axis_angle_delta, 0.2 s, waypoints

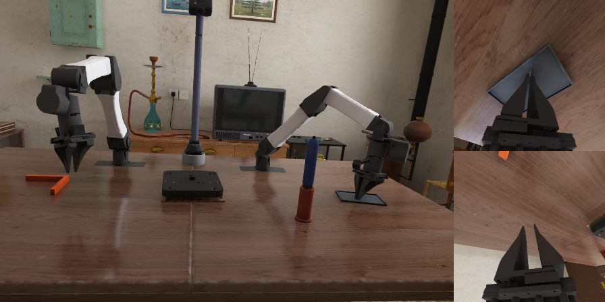R 471 -343 103, 21 19 -96, -68 74 0, 18. L 393 563 16, 7 -13 -99, -87 -48 0, 6. Camera 1360 -9 386, -97 11 -23, 10 99 7

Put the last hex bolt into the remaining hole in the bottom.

right position: 0.0 0.0 0.0
left position: -0.1 -0.2 0.6; rotation: -0.44 0.07 -0.89 1.1; gripper: 0.5
